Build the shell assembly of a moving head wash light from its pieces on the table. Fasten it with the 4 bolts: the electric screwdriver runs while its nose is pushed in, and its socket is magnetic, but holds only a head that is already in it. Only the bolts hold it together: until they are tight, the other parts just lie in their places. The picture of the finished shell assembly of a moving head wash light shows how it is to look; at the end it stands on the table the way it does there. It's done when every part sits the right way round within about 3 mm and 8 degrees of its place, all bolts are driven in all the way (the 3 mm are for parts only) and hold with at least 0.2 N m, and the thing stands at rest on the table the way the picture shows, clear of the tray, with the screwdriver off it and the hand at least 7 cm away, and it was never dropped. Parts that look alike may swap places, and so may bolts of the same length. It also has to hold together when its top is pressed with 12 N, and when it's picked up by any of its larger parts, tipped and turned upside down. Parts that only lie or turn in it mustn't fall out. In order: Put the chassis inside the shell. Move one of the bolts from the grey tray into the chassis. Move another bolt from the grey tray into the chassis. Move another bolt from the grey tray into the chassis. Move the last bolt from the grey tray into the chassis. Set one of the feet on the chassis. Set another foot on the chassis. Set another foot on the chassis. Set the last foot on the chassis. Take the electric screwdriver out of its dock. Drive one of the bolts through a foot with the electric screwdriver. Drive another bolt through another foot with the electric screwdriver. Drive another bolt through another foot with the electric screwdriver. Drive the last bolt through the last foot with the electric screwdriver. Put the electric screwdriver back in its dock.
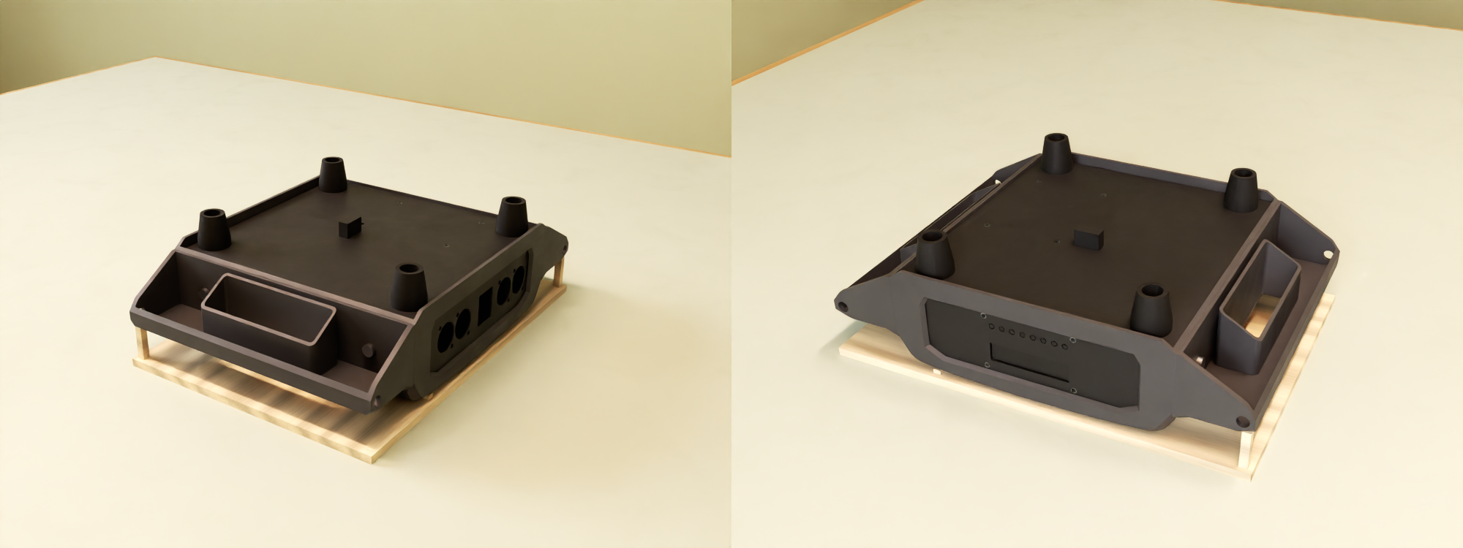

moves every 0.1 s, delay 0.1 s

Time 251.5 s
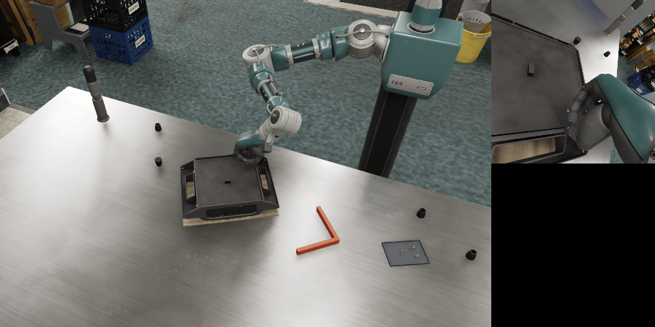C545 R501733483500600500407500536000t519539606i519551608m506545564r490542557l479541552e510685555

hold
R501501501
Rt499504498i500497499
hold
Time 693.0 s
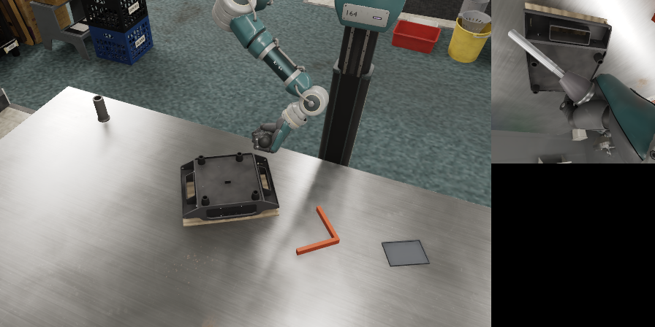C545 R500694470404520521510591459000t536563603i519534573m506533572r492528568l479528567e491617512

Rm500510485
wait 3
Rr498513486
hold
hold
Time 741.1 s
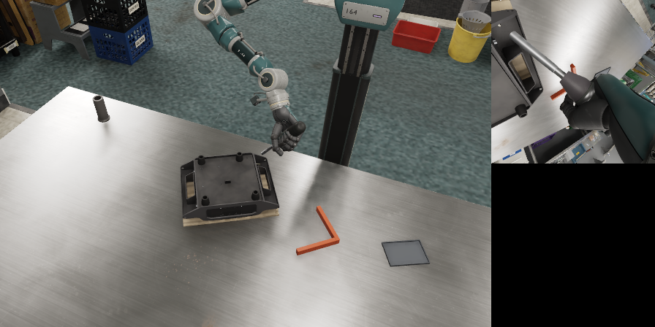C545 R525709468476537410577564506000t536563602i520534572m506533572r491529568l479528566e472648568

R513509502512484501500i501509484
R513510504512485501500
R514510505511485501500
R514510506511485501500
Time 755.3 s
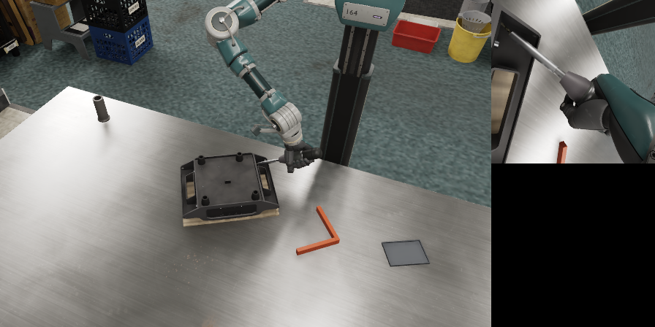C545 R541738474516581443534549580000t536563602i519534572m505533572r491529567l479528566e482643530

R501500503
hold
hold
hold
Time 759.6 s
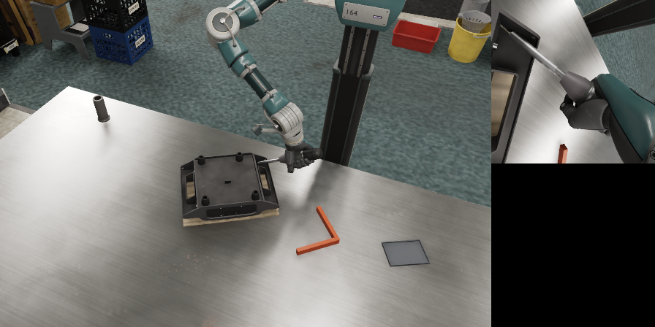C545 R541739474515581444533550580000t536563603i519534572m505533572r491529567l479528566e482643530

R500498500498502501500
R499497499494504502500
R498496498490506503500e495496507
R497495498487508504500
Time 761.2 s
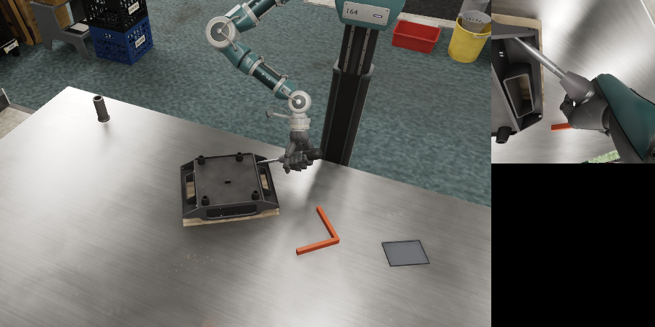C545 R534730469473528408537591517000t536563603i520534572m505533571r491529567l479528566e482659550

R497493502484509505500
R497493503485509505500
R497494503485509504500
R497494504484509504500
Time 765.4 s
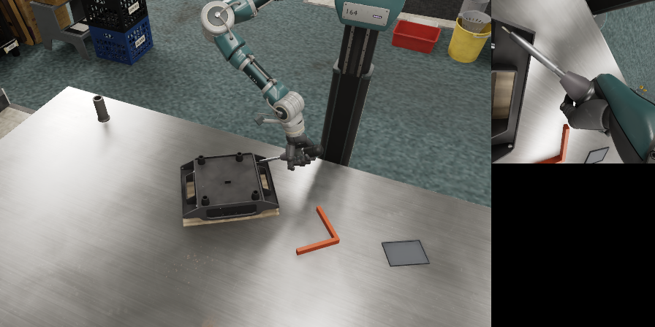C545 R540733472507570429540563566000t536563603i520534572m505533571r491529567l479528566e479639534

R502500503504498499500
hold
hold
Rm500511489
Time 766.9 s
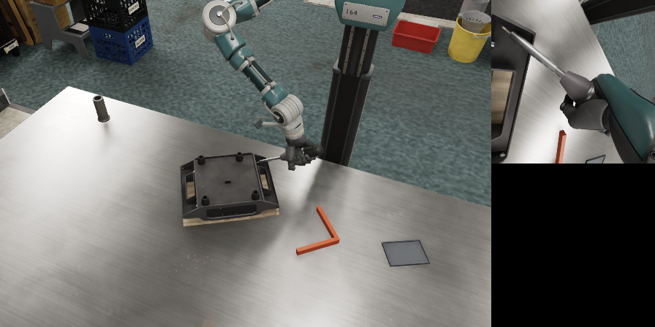C545 R541734473512574434539558572000t536563603i519534572m505533571r491529567l479528566e480638531

hold
hold
hold
hold
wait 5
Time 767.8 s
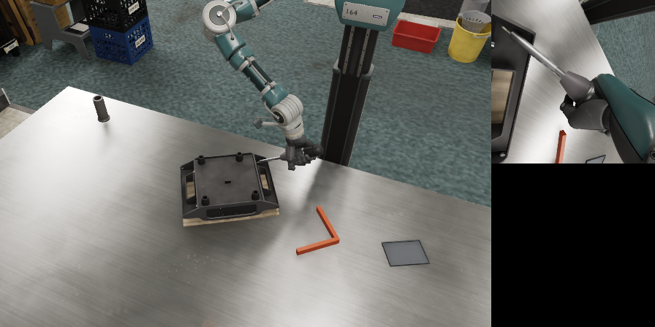C545 R541734473512574434539558572000t536563603i519534572m505533571r491529567l479528566e480638531

hold
hold
hold
hold
Rl500512479
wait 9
Rr499513488
Rl499512479
hold
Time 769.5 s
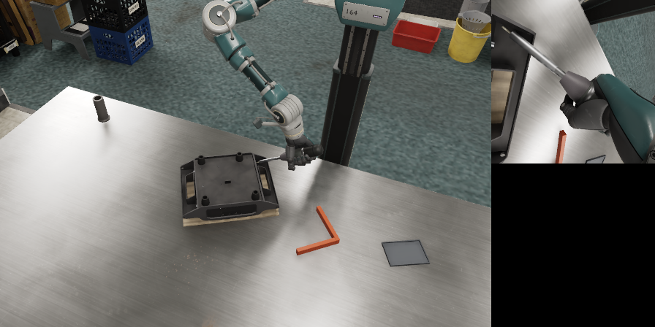C545 R541734473512574434539558572000t536563603i520534572m505533571r491529567l479528566e480638531

hold
R502495500
R502491499
R503486498
R504484498
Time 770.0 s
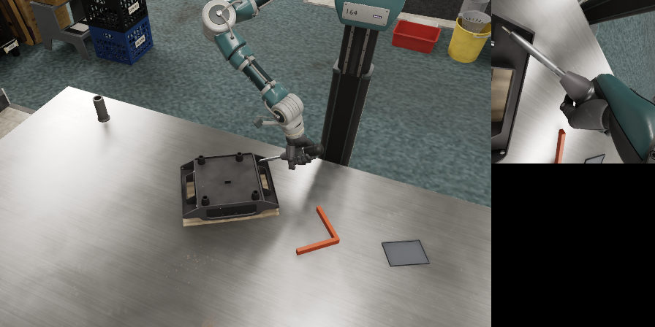C545 R541733472512574434539558572000t536563603i520534572m505533571r492529567l479528566e480637531

R504480499
R503476499
R501471499500501500500r498512487
R500469499500502500500l499512480
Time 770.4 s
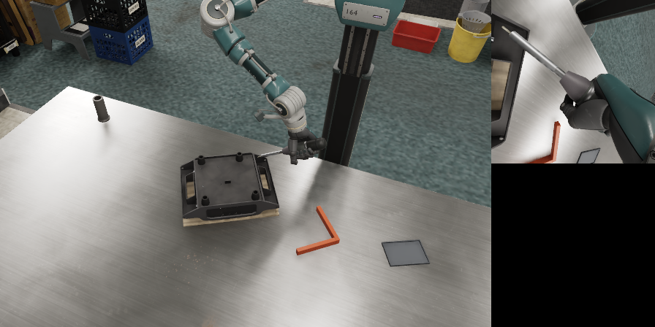C545 R542725471512574434539558572000t536563603i520534572m505533571r492529567l479528566e478634532

R496471498497505499500
R492476498494509497500
R486481498492512495500e487492524
R482483497491514495500
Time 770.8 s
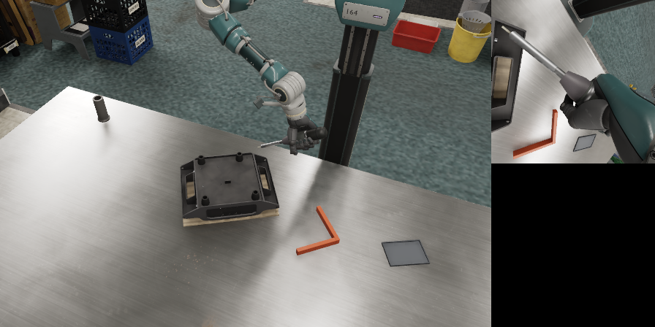C545 R540714470508571430545560566000t536563603i519534572m505533571r491529567l479528566e475629536

R481486496490515495500
R482487496490515495500
R483488498490514495500
R482487500489514495500
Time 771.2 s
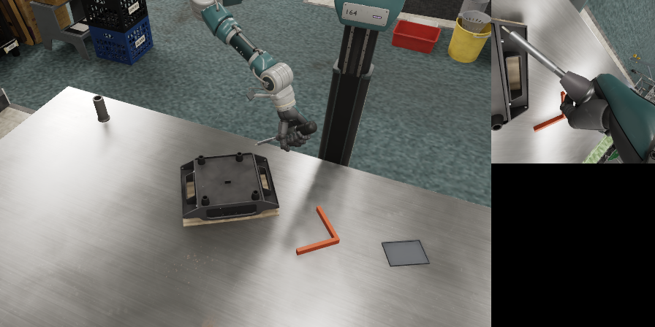C545 R531707468497560420562564546000t536563603i519534572m505533571r491529567l479528566e470628547

R481488501489515495500
R481489502490515494500
R482490502490515494500
R482490502490514495500
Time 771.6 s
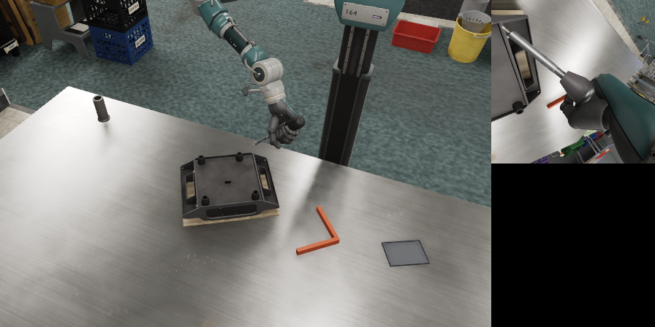C545 R522702467484548414574563521000t536563603i519534572m505533571r491529567l479528566e467630560

R482490503490514495500
R481489504490515495500
R482490506490515495500
R481489507489515495500
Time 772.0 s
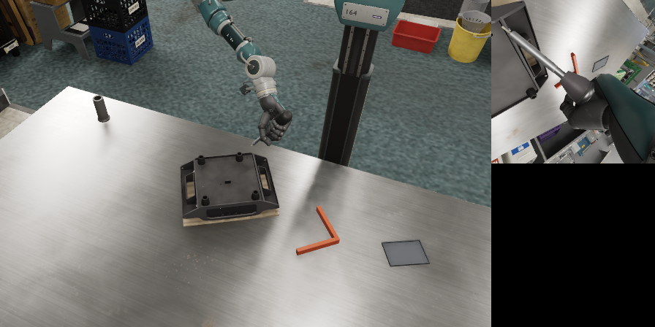C545 R513698468469537412581558496000t536563603i519534572m505533571r491529567l479528566e467634572

R481490508489515495500m500511488
R481492508490515495500
R482493509490515495500
R483493511490515495500
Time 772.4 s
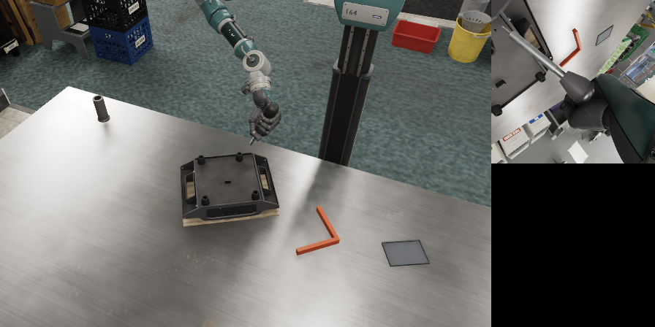C545 R504694471453527416582549470000t536563603i519534572m506533571r491529567l479528566e469639583

R484493513490515494500
R484494514489515494500
R484494514489515495500
R484494513490515495500
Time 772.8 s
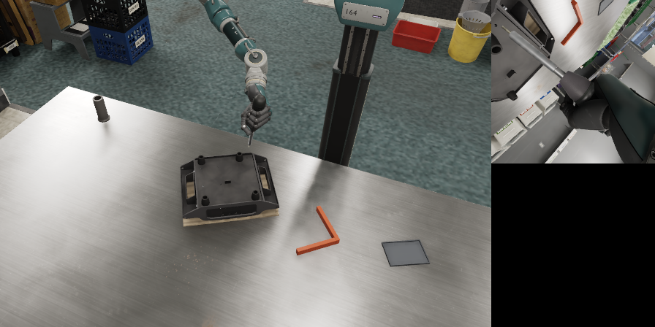C545 R495691476437519425576536446000t536563603i519534572m506533571r491529567l479528566e471642591

R486493512490514495500m500511489
R488494512491512496500
R491496511493510497500
R493497508496507497500r499513488
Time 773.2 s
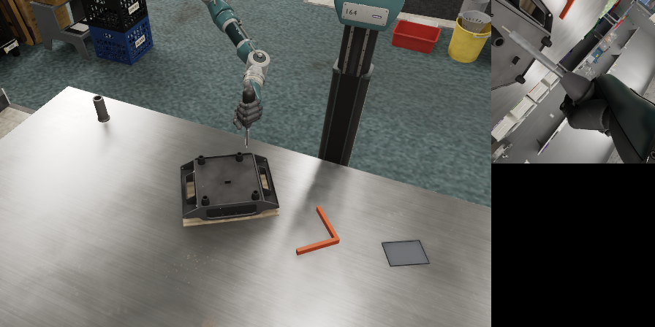C545 R488689481425514436566522428000t536563603i519534572m506533571r491529567l479528566e473643596

R497498504498504498500
hold
hold
hold
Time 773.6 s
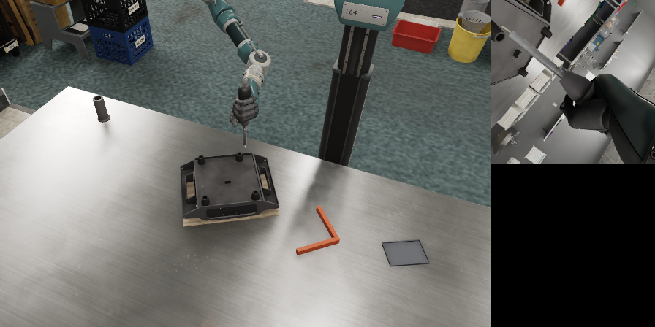C545 R486689483421513440561517423000t536563603i520534572m506533571r492529567l479528566e473644597

hold
hold
Rm499511489
Rl499512479
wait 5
R501499500500500499500
hold
Rr498512487
R502498501
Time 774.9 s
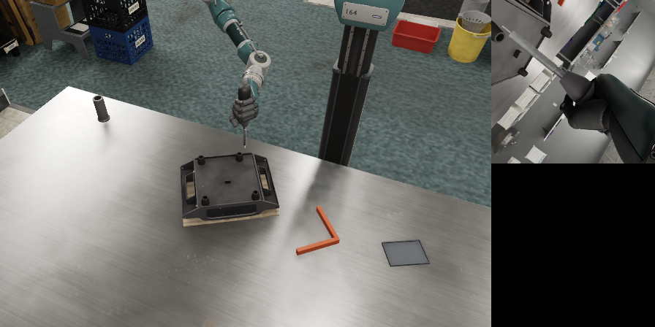C545 R486689483421513440561517423000t536563603i519534572m505533571r491529567l479528566e473644597

hold
Ri502509485
Rm500511489
hold
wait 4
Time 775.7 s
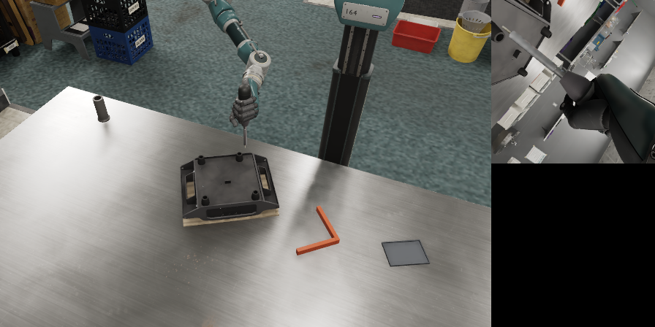C545 R486689483421513440561517423000t536563603i520535572m506533571r491529567l479528566e473644597

hold
Ri501509484
Rr498513488
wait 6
Rr499512488
hold
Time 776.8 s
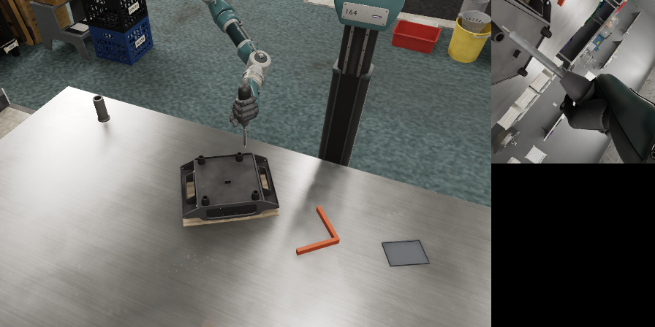C545 R486689483421513440561517423000t536563603i520535572m506533571r491529567l479528566e473644597

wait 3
R501499500
R499500498
R496501495
R492501491
R491503490
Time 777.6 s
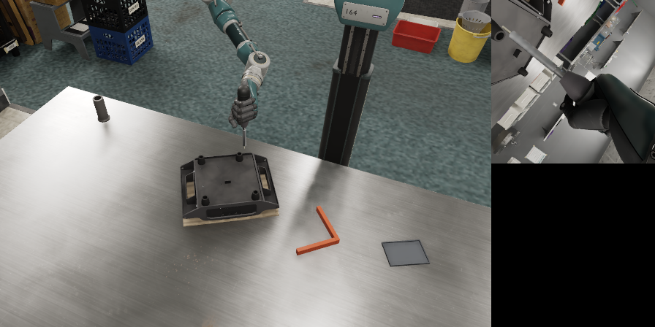C545 R484689482421513440561517423000t536563603i520535572m506533571r491529567l479528566e474645596

R493507493
R497510497
R500509500r498512487
R502505501
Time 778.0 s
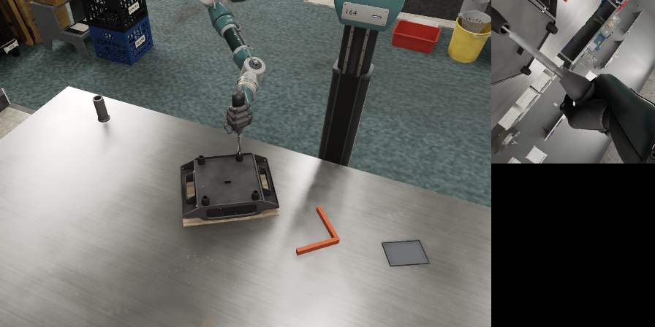C545 R481692479421513440561517423000t536563603i520535572m506533571r491529567l479528566e474647595

hold
hold
R502499500
hold
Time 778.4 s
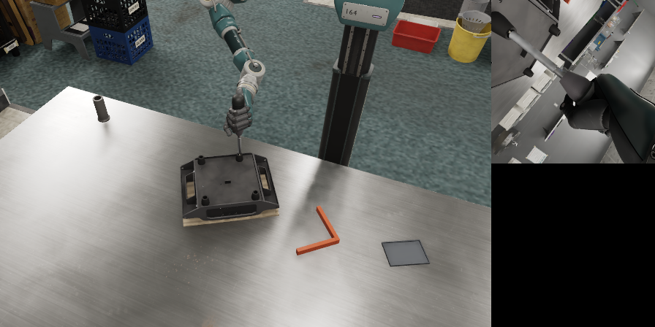C545 R481694479421513440561517423000t536563603i520535572m506533571r491529567l479528566e475648595

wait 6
Rr499513488
hold
hold
Rm499511489
hold
hold
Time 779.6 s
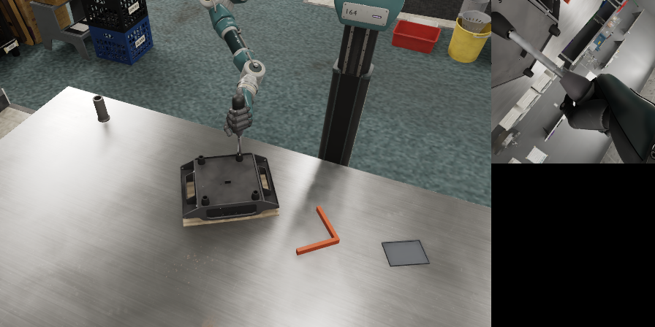C545 R481694479421513440561517423000t536563603i520535572m505533571r491529567l479528566e475648595

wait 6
Rm500511489
Rl499512480
Rr498512487
hold
hold
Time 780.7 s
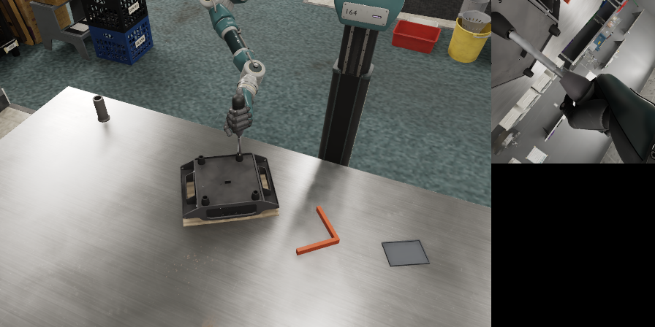C545 R481694479421513440561517423000t536563603i520535572m505533571r491529567l479528566e475648595

hold
hold
hold
hold
Ri501509484
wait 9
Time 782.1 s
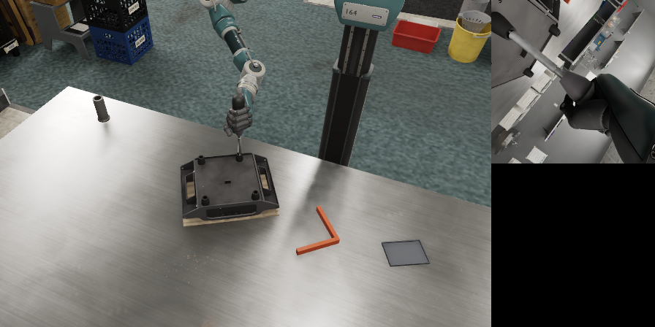C545 R481694479421513440561517423000t536563603i519535572m505533571r491529567l479528566e475648595

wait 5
Rr499513488
hold
R501499500
hold
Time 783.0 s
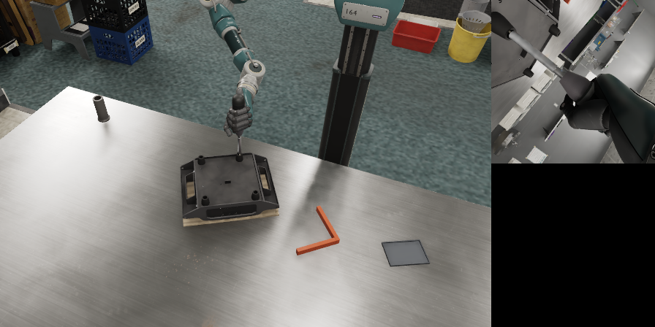C545 R481694479421513440561517423000t536563603i519535572m505533571r491529567l479528566e475648595

R501500500
R501500500
R501501500
R501501500l499512479
R501501501
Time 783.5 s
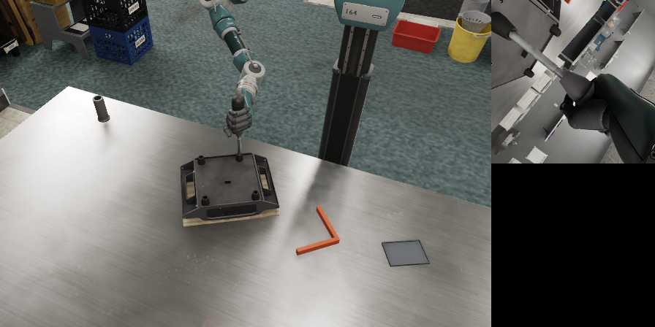C545 R481695479421513440561517423000t536563603i519535572m505533571r491529567l479528566e475649595

R501501501
R502502500
R502502500
R501501501r498512487
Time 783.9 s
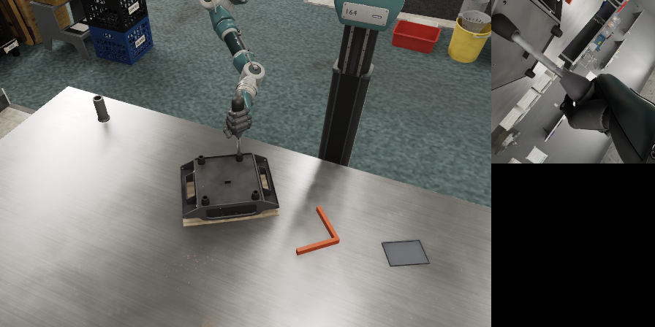C545 R481696479421513440561517423000t536563603i519535572m505533571r491529567l479528566e475650595

R501500501
R501500501
hold
R502500500
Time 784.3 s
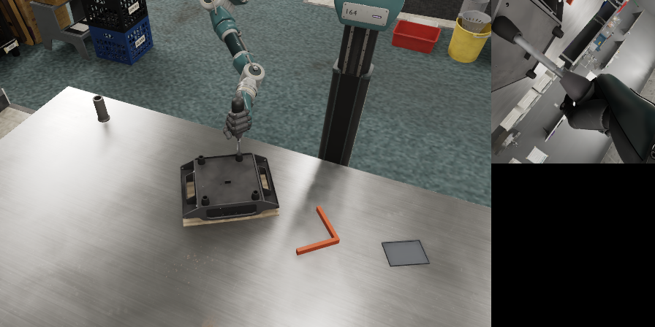C545 R481697479421513440561517423000t536563603i519535572m505533571r491529567l479528566e475650595

R503499500l500512479
R505499501
R507498502
R508499503
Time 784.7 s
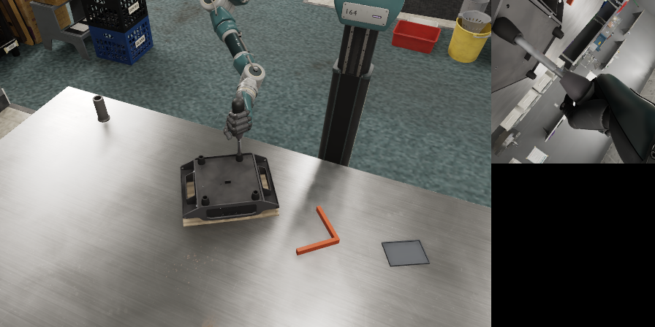C545 R481697479421513440561517423000t536563603i519535572m505533571r491529567l479528566e476650595

R508499502
R507499502
R506499501
R506499501l499512479
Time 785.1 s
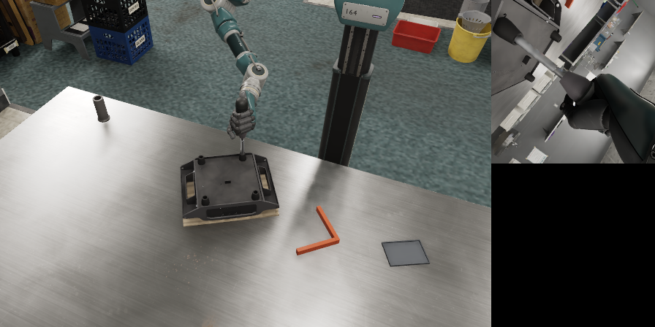C545 R484697479421513440561517423000t536563603i519535572m505533571r491529567l479528566e476651595

R506499501
R505499501
R505499501
R505498502
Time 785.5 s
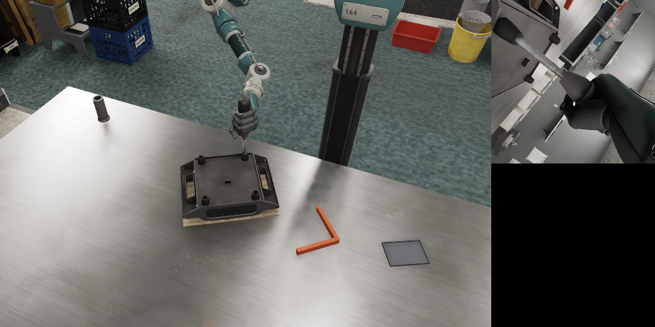C545 R486697480421513440561517423000t536563603i519535572m505533571r491529567l479528566e476652595

R505499502
R504499502
R503499501r499513488
hold
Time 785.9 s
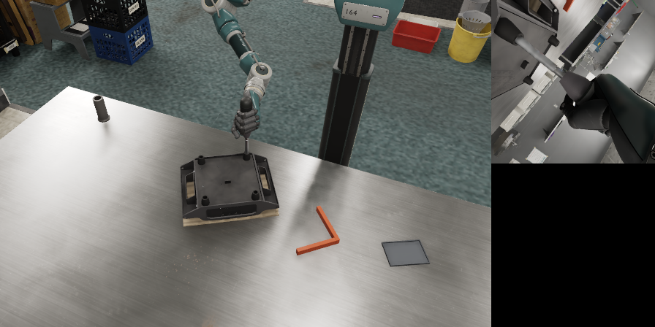C545 R487697480421513440561517423000t536563603i519535572m505533571r491529567l479528566e477652595

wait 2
Ri502509483
R501500501
hold
R501501500
Rl499512480
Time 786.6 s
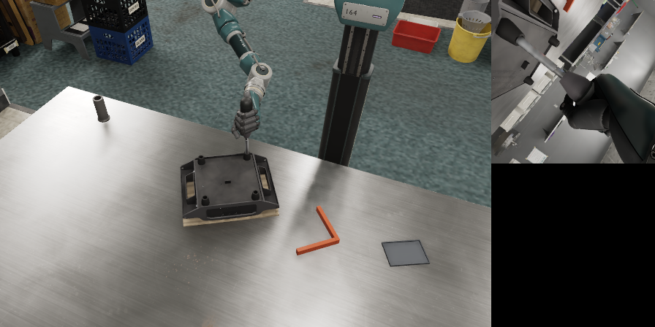C545 R487698480421513440561517423000t536563603i520535572m506533571r491529567l479528566e477652595

R501500501
R502500501i501509483
R502500501
Rr498512487
hold
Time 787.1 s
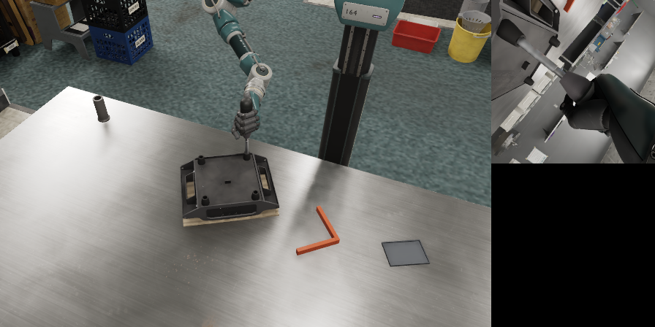C545 R487698480421513440561517423000t536563603i520534572m506533571r491529567l479528566e477653595

hold
R501499501
hold
hold
